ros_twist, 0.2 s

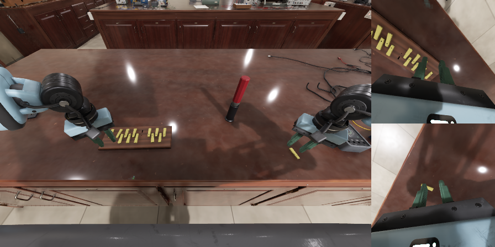R 444 -409 82, 0 1 -100, 64 77 1, 30. L 454 282 104, 0 -1 -100, -49 87 -1, 30. Base. Head 0 50. Camera 209 0 491, 64 0 -77, 0 -100 0

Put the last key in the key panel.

right_twist: {linear: {x: 0.036, y: -0.077, z: -0.047}, angular: {x: 0.01, y: -0.01, z: 1.38}}
right_gripper: {position: 0.030}
left_twist: {linear: {x: -0.114, y: 0.119, z: 0.047}, angular: {x: 0.03, y: -0.04, z: 0.47}}
left_gripper: {position: 0.030}
cmd_vel: {linear: {x: 0.000, y: 0.000}, angular: {z: 0.00}}
head: {pan: 0.00, tilt: 0.00}
